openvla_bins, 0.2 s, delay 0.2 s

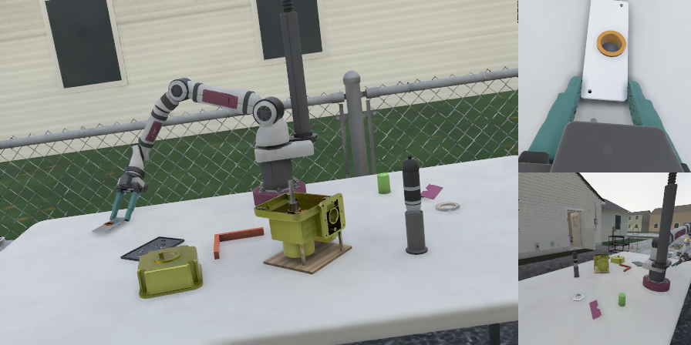R -449 145 1774, -17 87 -46, -92 3 39, 46. Camera 1258, -14 -96 -23

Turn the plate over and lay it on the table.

131 120 123 124 134 119 114
